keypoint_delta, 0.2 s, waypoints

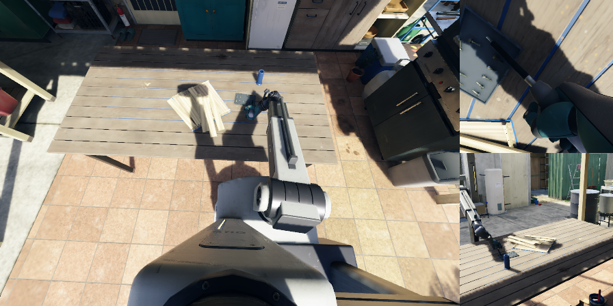R 81 837 619, -96 21 17, 19 97 -16, 0, tips 35 65 102, 19 32 74, 5 28 74, -8 26 69, -20 27 70. Base. Camera 884, 0 93 36, 100 0 0

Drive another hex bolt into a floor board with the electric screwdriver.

R501494499499501500499501500t498503499i501500498m500501500r499503483l502501479 B500500500
